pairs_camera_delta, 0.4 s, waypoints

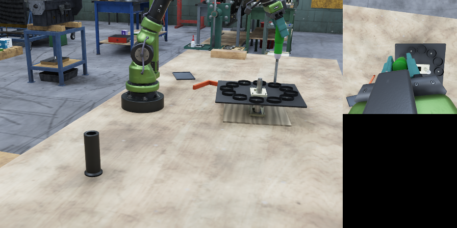R 422 -310 1523, 44 84 33, 4 35 -94, 37. Camera 504, 1 -94 -33

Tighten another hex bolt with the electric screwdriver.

position x=+0 y=+6 z=+1 grip=-10
